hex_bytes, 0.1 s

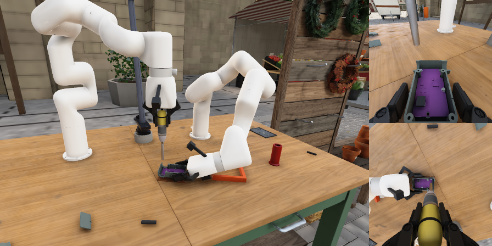R -73 228 682, 1 100 0, -100 1 6, 31. L -11 449 699, -94 34 10, 10 0 99, 79. Camera 480, 1 33 94, 100 -3 0

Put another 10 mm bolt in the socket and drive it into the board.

7FD8137A2800800800FFF8008008008008008001F8
